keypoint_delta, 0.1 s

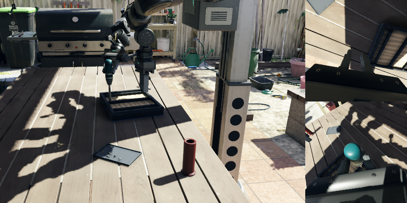R -204 346 1376, -21 63 -75, -96 1 28, 36. L -30 362 1161, 0 100 0, -35 0 94, 28. Base. Camera 543, 1 34 94, 100 -2 0

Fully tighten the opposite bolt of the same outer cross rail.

R499501500467500509535500489 L499500500 B500500500
